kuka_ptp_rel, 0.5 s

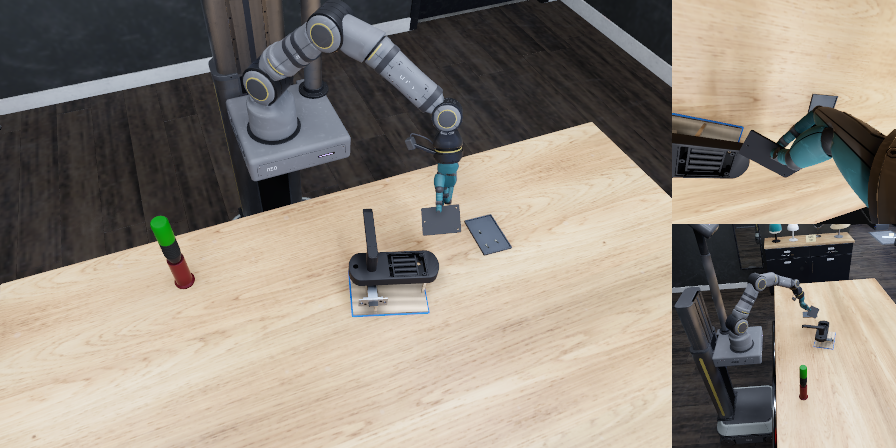R joints -42 36 -1 84 -27 44 -74, 514 272 903, 71 -48 -51, -20 56 -80, 0, tips 13 33 104, 14 43 105, 6 38 53. Torso joints 504. Base. Camera 1124 -217 1789, -58 22 -79, 35 94 0

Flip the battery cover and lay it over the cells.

PTP_REL {A1 0.00, A2 7.20, A3 -5.28, A4 -2.32, A5 -8.31, A6 8.27, A7 -3.96}
